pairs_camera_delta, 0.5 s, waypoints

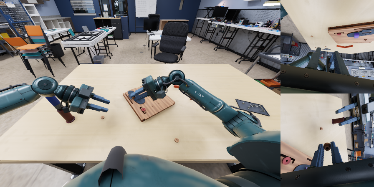R -28 16 462, -86 41 32, -52 -63 -58, 19. L -154 55 421, 81 37 46, -4 -74 67, 34. Base. Head -12 42. Camera 489, 0 -75 -67

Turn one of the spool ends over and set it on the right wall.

R: position x=+20 y=-22 z=+76 rotation rx=+1.0 ry=+15.2 rz=-16.2 grip=-19 | L: position x=-32 y=+19 z=+40 rotation rx=+5.8 ry=-24.9 rz=+29.8 | base forward=+0 left=+0 turn_left=+0.0
